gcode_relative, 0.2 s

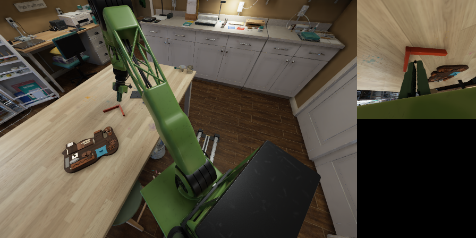R 830 50 60, -16 49 -86, -95 -30 0, 6. Base. Camera -2 145 710, 48 -41 -78, -65 -76 0

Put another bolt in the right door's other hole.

G91 G1 X-7.7 Y25.5 Z1.5 A-6.5 B-1.8 C-4.2 S0.0
